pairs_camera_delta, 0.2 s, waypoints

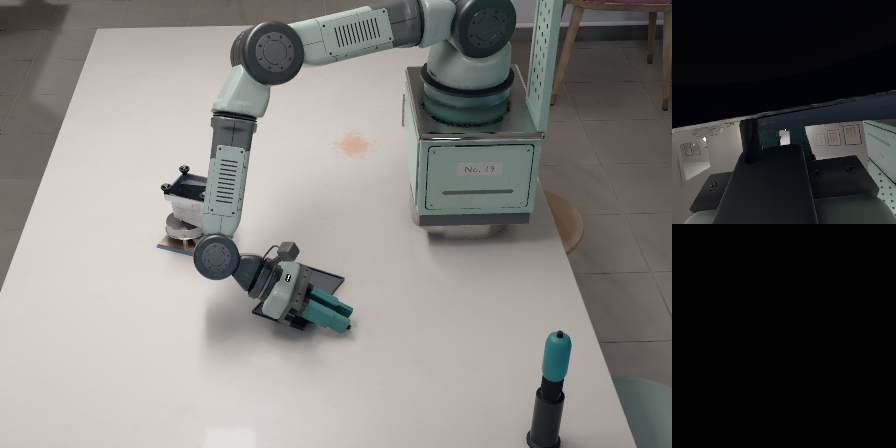R 9 151 1649, 88 45 13, 17 -57 81, 18. Camera 1091, -1 -82 -57

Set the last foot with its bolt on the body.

position x=+0 y=-2 z=-1 grip=-5
